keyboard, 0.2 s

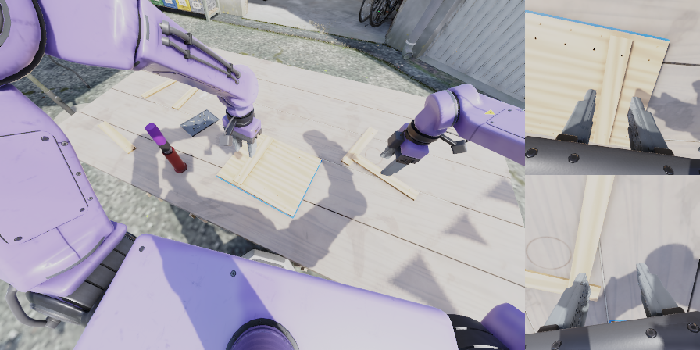R 392 457 310, -2 100 0, -30 0 -96, 58. L -54 440 354, 1 100 -1, -86 1 50, 41. Base. Camera 1326, 0 86 51, 100 0 0

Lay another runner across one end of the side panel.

R> d33 r14 s3 e11
